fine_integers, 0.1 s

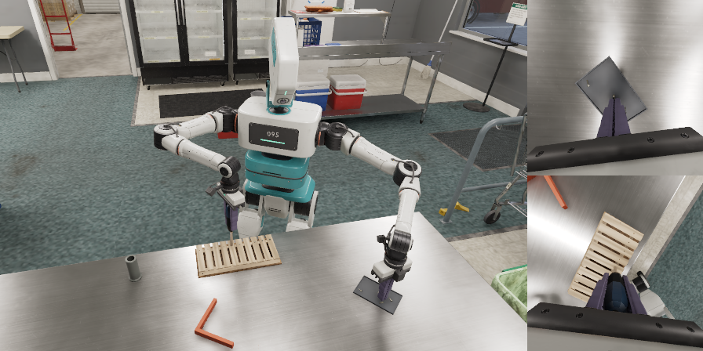R 413 -82 138, 0 0 -100, -64 -77 0, 30. L 470 506 15, 1 0 -100, -66 75 -1, 2. Base. Camera 1360 302 1035, -80 -22 -55, -28 96 3
41300,-8219,13777,-29504,10742,-30,3030,47029,50639,1516,-11010,29293,-56,155,0,0,0

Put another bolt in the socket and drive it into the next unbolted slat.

41320,-8216,13600,-29474,10738,-45,0,47063,50585,1565,-11012,29287,-66,0,3,5,3
